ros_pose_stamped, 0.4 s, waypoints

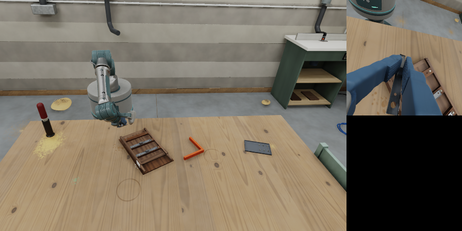R 586 152 872, -63 24 -74, 24 96 10, 7. Base. Camera 1668 286 1654, -82 12 -56, 12 99 3
pose: {position: {x: 0.5857, y: 0.1524, z: 0.8722}, orientation: {x: -0.098, y: -0.926, z: -0.091, w: 0.352}}
gripper: {position: 0.0070}
base: {forward: 0.0000, left: 0.0000, turn_left: 0.000}

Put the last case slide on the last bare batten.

pose: {position: {x: 0.6043, y: 0.1911, z: 0.8610}, orientation: {x: -0.262, y: -0.837, z: -0.198, w: 0.438}}
gripper: {position: 0.0078}
